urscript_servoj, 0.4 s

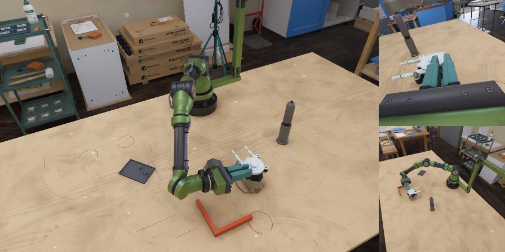R joints 36 73 10 51 14 132 6, 513 -91 111, 10 99 -10, 100 -10 0, 11. Camera 960 -464 783, -70 30 -65, 42 90 -4
servoj([0.6305, 1.2763, 0.1696, 0.8832, 0.2376, 2.2971, 0.1012])
rq_move(226)

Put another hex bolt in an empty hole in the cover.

servoj([0.6355, 1.2761, 0.1756, 0.8632, 0.2153, 2.3226, 0.1031])
rq_move(185)
